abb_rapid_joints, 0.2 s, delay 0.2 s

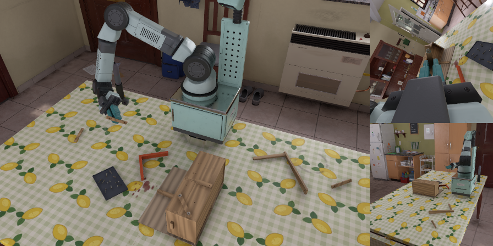R joints 81 57 14 111 53 82 -113, 295 -267 989, 64 76 -10, 45 -47 -76, 12. Camera 1009 379 1735, -69 -33 -64, -42 91 -2
MoveAbsJ [80.7,56.5,13.9,110.8,53.4,82.4,-112.9], vmax, fine, tool0;
g_MoveTo 12.0;

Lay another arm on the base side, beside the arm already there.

MoveAbsJ [72.5,43.9,16.8,118.5,58.2,67.0,-114.9], vmax, fine, tool0;
g_MoveTo 8.3;
